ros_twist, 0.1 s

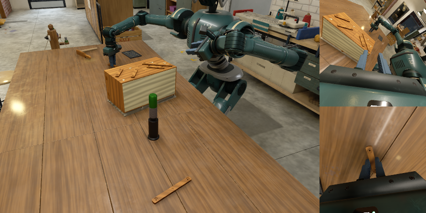R 432 -455 778, 0 0 -100, 91 42 0, 15. L 409 253 1069, 0 -94 -34, -87 -17 47, 30. Base. Camera 1064 917 1373, -51 -68 -53, -80 60 0

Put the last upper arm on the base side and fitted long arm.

right_twist: {linear: {x: 0.009, y: 0.044, z: 0.136}, angular: {x: 0.00, y: 0.00, z: 0.00}}
right_gripper: {position: 0.000}
left_twist: {linear: {x: 0.000, y: 0.000, z: 0.000}, angular: {x: 0.00, y: 0.00, z: 0.00}}
left_gripper: {position: 0.030}
cmd_vel: {linear: {x: 0.000, y: 0.000}, angular: {z: 0.00}}
